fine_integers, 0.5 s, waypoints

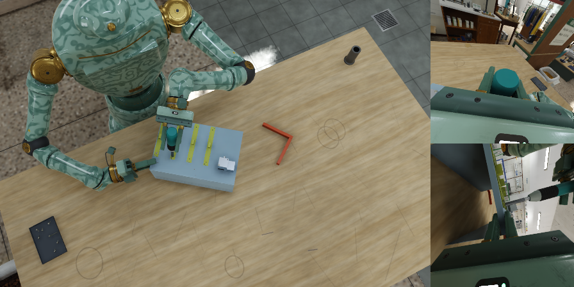R 531 -50 129, 15 99 1, -1 -1 100, 12. L 573 24 324, 79 -55 -28, -55 -83 10, 33. Base. Camera 943 8 1384, -29 13 -95, 43 90 0
53093,-4960,12862,1573,21278,21520,1230,57253,2427,32385,21535,-5617,15642,3298,0,0,0

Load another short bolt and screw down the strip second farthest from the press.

53120,-5130,12340,1639,21399,21433,23,57420,1954,32548,21772,-5810,15619,17,-4,0,1
